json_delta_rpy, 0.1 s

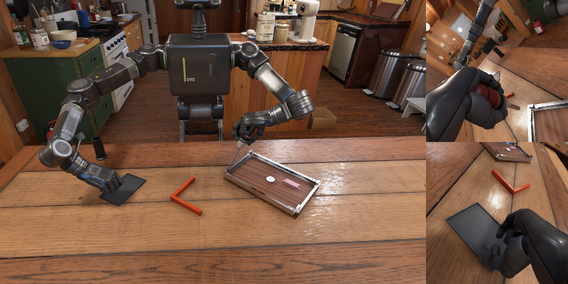R 515 -329 34, -22 3 -97, 13 99 0, 5, tips 18 33 106, 18 61 107, 6 43 74, -10 40 66, -21 39 60. L 465 149 194, -2 -33 -94, 37 88 -31, 26, tips 16 -26 124, 25 -66 125, 6 -68 125, -10 -43 56, -22 -42 51. Base. Camera 1194 1 658, -84 5 -54, 5 100 0

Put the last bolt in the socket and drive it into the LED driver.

{"right": {"position": {"x": -1.1, "y": -0.4, "z": -0.2}, "rotation": {"roll": -0.1, "pitch": 0.1, "yaw": -3.8}}, "left": {"position": {"x": -0.3, "y": -0.3, "z": 0.2}, "grip": 0.12}}
